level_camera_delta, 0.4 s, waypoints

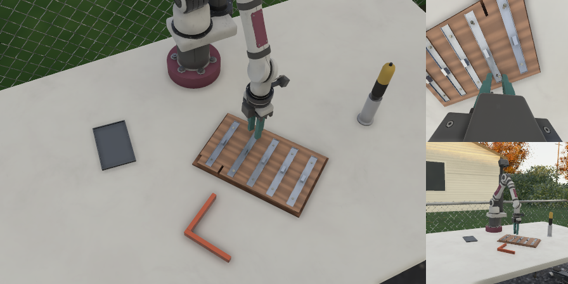R 116 1019 727, 0 100 -1, -53 0 85, 22. Camera 1071, 0 83 56, 100 0 0

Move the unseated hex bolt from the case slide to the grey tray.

R505506511500511499500
